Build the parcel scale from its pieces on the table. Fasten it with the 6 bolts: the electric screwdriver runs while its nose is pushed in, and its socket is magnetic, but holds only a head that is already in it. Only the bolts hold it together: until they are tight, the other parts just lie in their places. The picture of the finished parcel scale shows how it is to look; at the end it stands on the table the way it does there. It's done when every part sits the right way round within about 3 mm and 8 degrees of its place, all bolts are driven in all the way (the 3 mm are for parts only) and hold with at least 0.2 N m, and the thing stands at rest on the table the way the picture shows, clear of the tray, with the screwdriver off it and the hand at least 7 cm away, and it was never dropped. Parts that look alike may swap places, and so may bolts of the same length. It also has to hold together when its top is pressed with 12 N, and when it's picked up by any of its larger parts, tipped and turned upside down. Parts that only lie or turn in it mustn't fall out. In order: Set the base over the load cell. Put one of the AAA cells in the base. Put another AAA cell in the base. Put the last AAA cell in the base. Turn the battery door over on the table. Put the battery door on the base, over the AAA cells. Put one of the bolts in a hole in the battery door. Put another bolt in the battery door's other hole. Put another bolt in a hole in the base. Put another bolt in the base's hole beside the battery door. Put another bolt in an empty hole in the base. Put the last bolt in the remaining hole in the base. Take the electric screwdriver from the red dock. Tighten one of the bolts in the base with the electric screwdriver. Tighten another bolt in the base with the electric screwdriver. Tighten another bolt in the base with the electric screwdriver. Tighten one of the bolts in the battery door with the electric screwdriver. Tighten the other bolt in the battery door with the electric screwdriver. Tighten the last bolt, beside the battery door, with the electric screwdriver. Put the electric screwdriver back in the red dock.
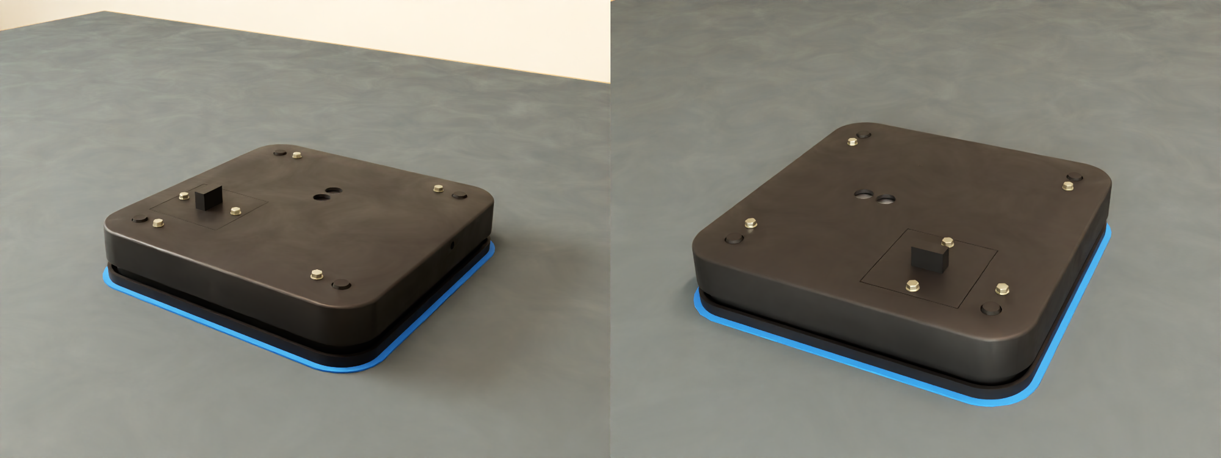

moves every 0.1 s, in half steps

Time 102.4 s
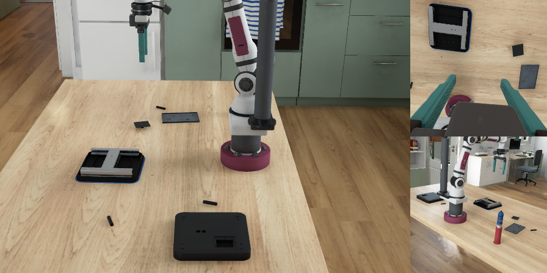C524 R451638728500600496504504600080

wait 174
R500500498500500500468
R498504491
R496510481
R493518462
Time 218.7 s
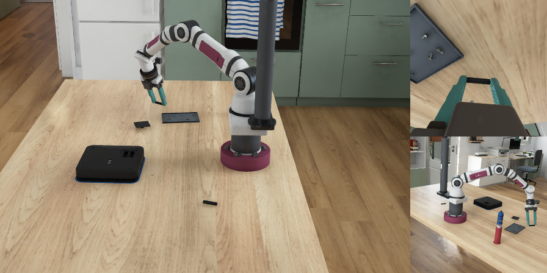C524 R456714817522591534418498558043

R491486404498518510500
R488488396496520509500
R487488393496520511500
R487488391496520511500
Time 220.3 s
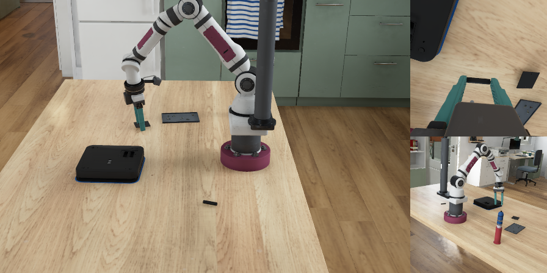C524 R446704732508598518472485595043

R487504391492530511500
R488510389489530512500
R489514394490530510500
R491518404490528508500
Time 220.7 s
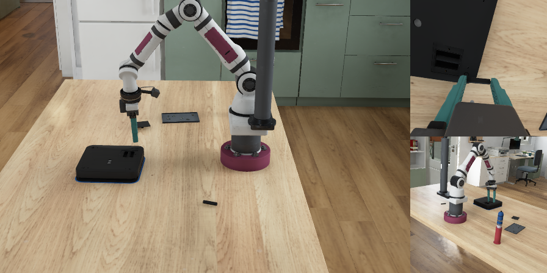C524 R443705710504599512494488599043

R492518421492524509500
R493516444493516507500
R497512465495510503500
R497506485
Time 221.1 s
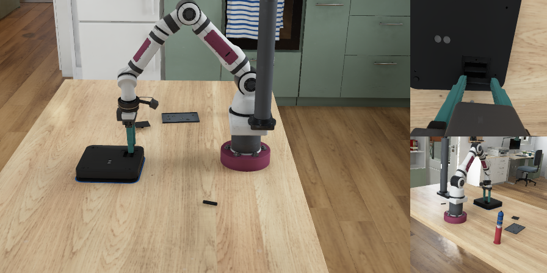C524 R442708698501600508507492599043

R499502496498502502500
hold
hold
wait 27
R500502500
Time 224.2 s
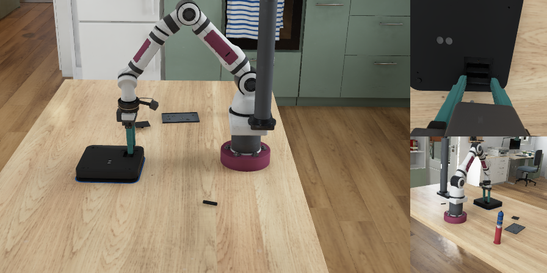C524 R442708698500600507508493599043

R500504500
R500510500
R498514500502498500500
R498514500
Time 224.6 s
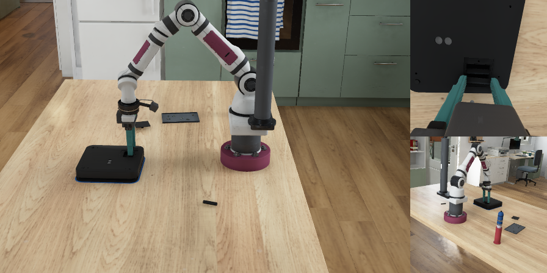C524 R442710698500600508507492599043

R500510498
R500506498498500500500
hold
R498502498496500501500
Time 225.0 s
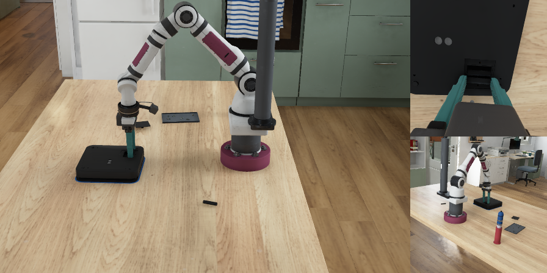C524 R442712697501600507507493599043

R498502498494500501500
R500502500492500500500
R500502500490500500500
R500502500492500500500
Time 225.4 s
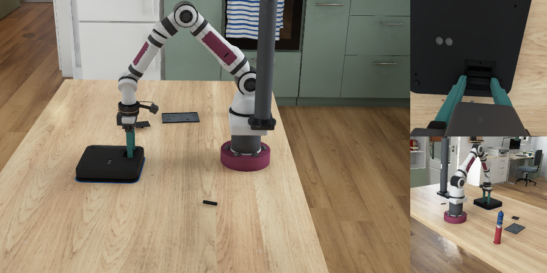C524 R442712697500600502507498600043

R500502500494500501514
R502502500494500499509
R500502500496500499500
hold
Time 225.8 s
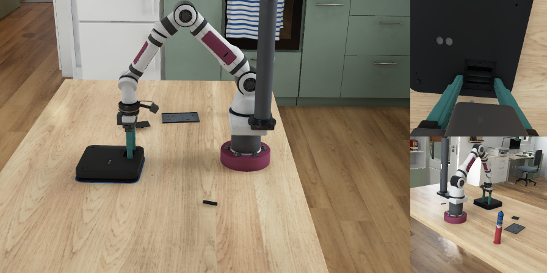C524 R442713697500600498507502600052

hold
hold
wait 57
R500496500
R500490500
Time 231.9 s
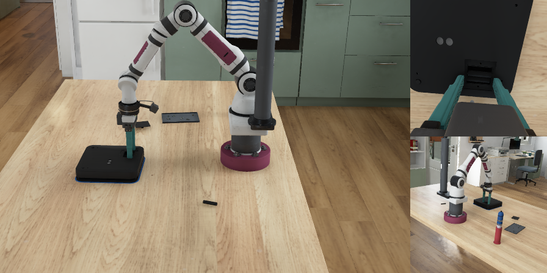C524 R442712697500600498507502600052

R502482498
R505474497500498500508
R513470486500492500500
R526472473502486498500
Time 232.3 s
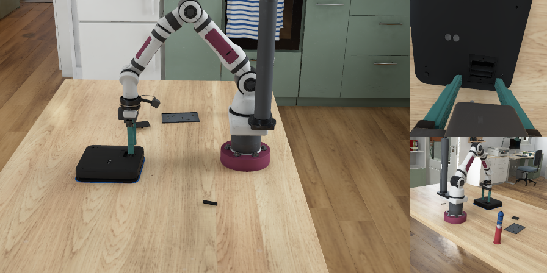C524 R444707695500600498503502600060

R542480455502478498500
R557492440502470498500
R567502430503464496500
R574506425503462496500
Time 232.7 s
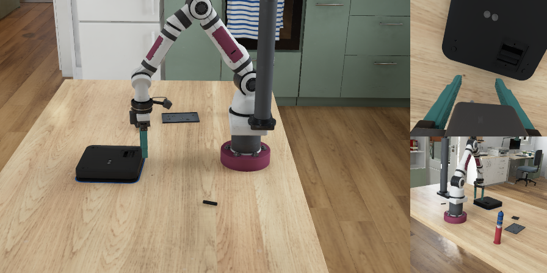C524 R456705683501600501482499598060

R577506424503460495500
R576508426501460494500
R574508425501460494500
R576508426501460494500
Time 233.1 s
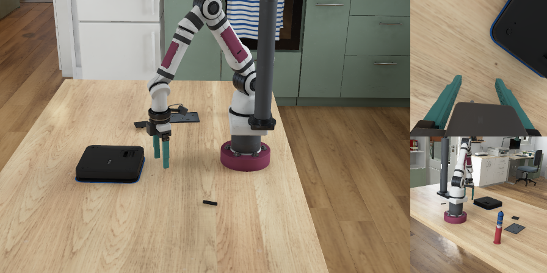C524 R471707667502600505455497589060

R576508426501458494500
R576510426502456492500
R577510424502456492500
R575510423500458492500
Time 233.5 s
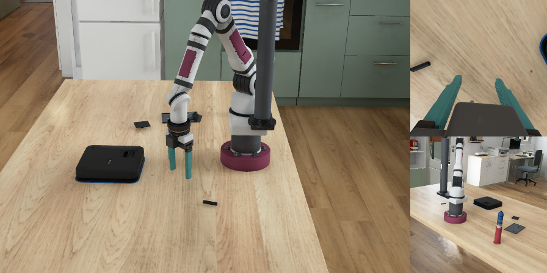C524 R487709651504600508430497571060

R575510423500458492500
R575512423500456490500
R570512428500458490500
R562512435500462492500
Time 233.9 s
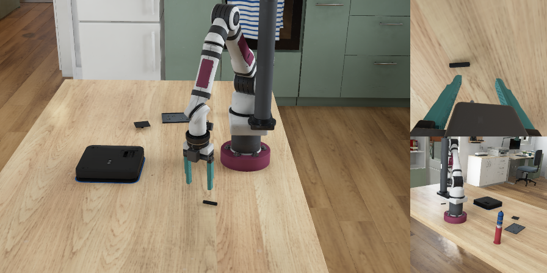C524 R502711636506599512412500547060

R547510450499470494500
R531508466499480494500
R518504479499490496500
R508502491498496498500
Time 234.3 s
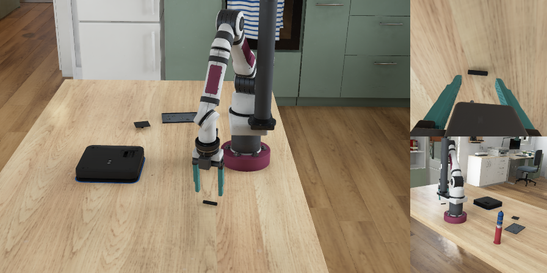C524 R508712630507599513407502536060

R502500498
hold
hold
hold
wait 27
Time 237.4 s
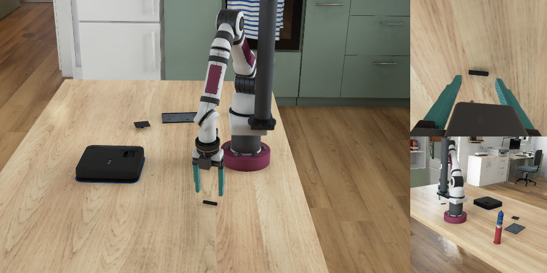C524 R508712630507599512406503535060

R500504500
R500508500
R500516500
R502526502
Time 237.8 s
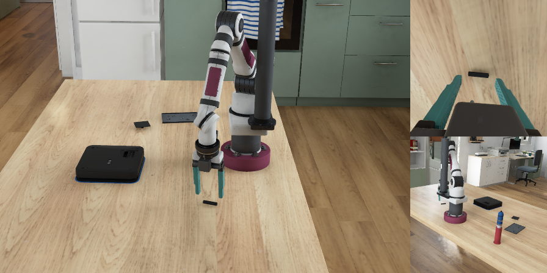C524 R508715630507599512407503535060

R502530502500502500500
R502528502
R502522502
R502516502
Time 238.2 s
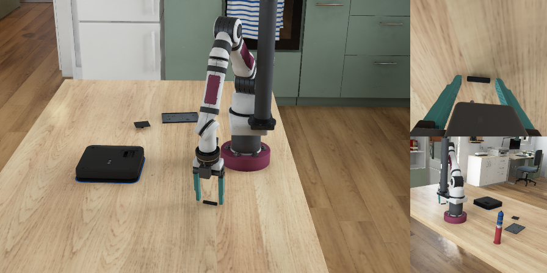C524 R508720630508599513407503536060

hold
R500504500
hold
R500500500500500500460
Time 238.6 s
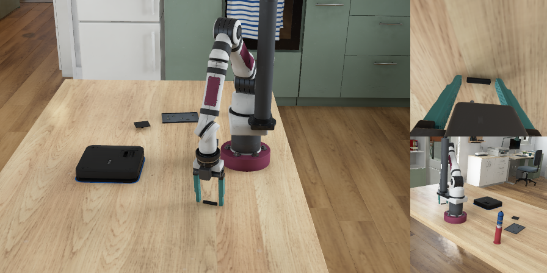C524 R508721630507599512407502536060

R500498500500500500460
R500500500500500500460
R500500500500500500460
R500500500500500500460
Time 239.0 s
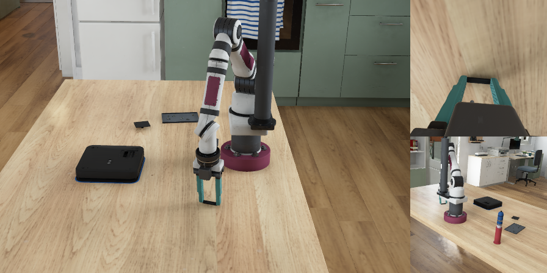C524 R508721630507599512407502536042

R500500500500500500490
R500500500500500500490
R500500500500500500490
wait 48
R500496500
R500490500
R498480502
R493472503500502500500
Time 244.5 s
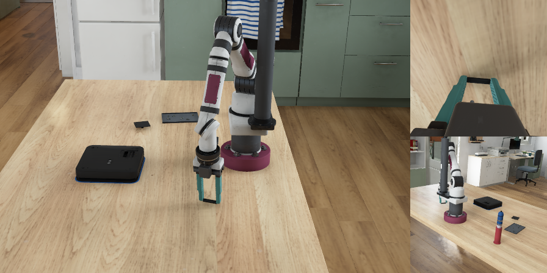C524 R508719630507599512407502536042

R483468513502510502500
R471468525502518502500
R453472541501526504500
R440476553501534506500
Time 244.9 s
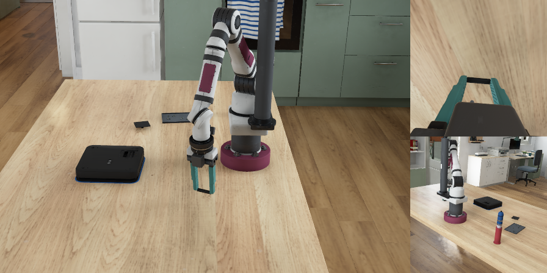C524 R502712635508599511412502547042

R430478561503538507500
R428480565503540507500
R425480568502540509500
R427482569504540509500
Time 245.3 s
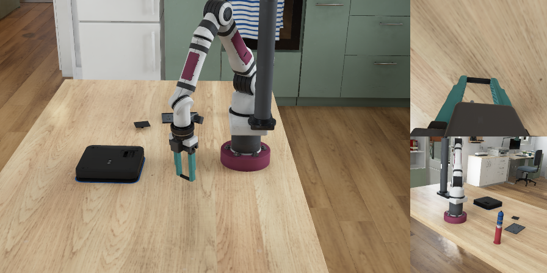C524 R487708649507599509428499569042

R425482568504538509500
R425484566502538509500
R427486569502538509500
R428490571503538507500
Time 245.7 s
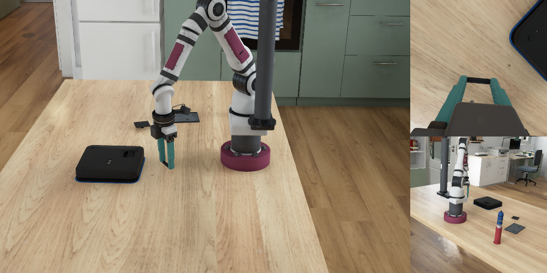C524 R472704663505600508450496586042

R426494573503536507500
R426496571503536507500
R426500571503536507500
R425504570503536507500
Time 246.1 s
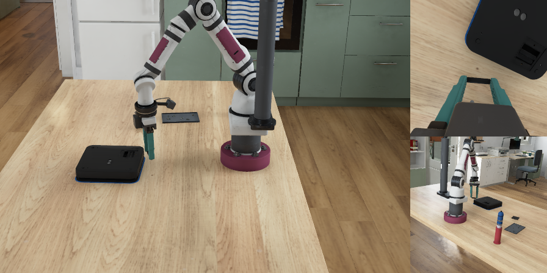C524 R457703678504600507474494596042

R425510570502534509500
R427516569502534509500
R432518562501530506500
R442516554501526504500
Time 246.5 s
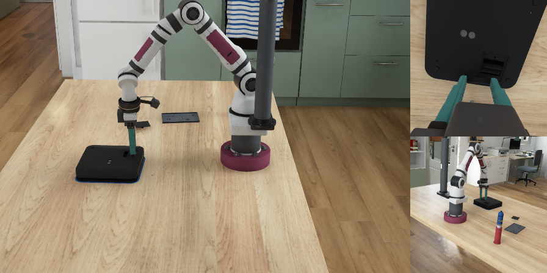C524 R443706691502600507498493600042

R460514539501518504500
R474510525501510504500
R487506514502506502500
hold
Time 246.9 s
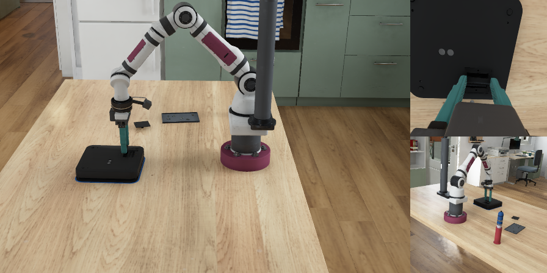C524 R437708698501600507507493600042

hold
hold
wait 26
R500502500
R500504500
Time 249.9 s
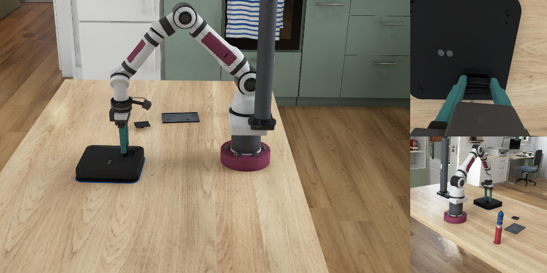C524 R437708698501600507508493599042

R500510500
R498514500
R498514498
R498510498
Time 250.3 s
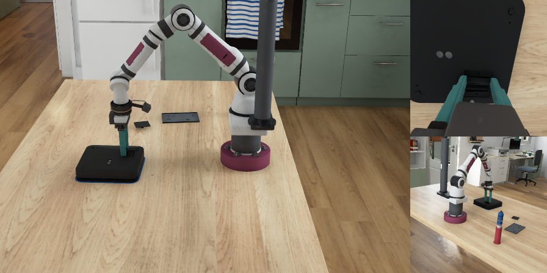C524 R436711697501600507508493599042

R500508498
R500504498498500502500
R500502498496500501500
R500502498494500501500
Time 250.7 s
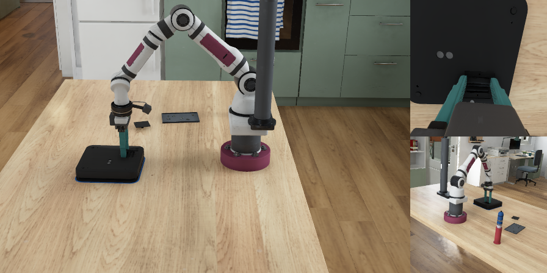C524 R436712697500600505508495600042

R500504498494500501500
R500504500492500500500
R500502500492500500500
R500502500492500500515
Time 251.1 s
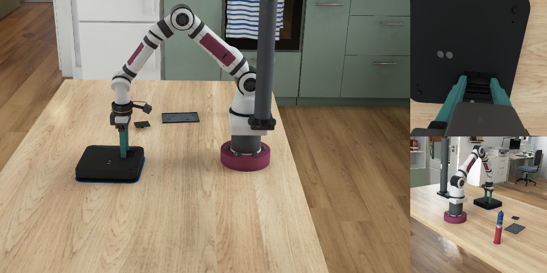C524 R436712697500600500508500600042

R500502500494500499510
hold
hold
hold
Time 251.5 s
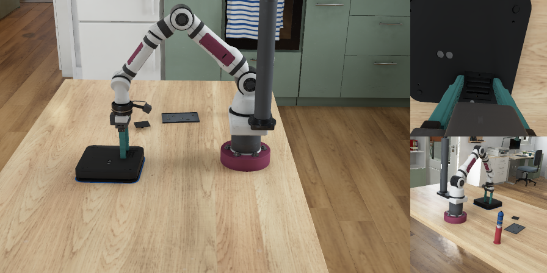C524 R436713697500600498508502600052

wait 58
R502496500
R502492500
R502482502
R499472506502502500520
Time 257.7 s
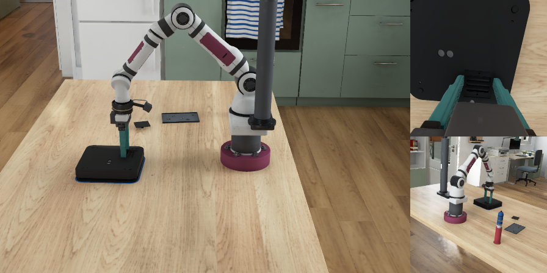C524 R437711697500600498508502600052

R500466518505510503500
R505464536511518504500
R508470561519530508500
R510480582526542513500
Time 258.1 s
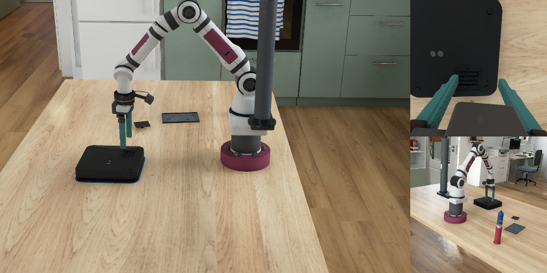C524 R438704704497600505520495598072

R511492598529550518500
R513502605531552520500
R513508609532552525500
R513510609533552527500
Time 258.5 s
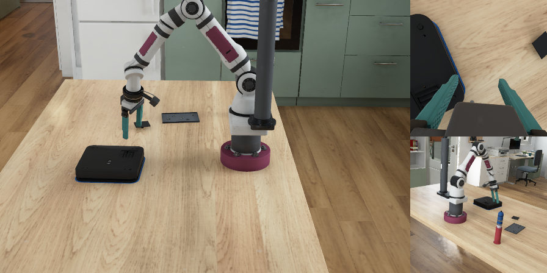C524 R441704725489595528554483582072

R514514611531552531500
R515516609530550535500
R513518607529548539500
R512516604529544540500
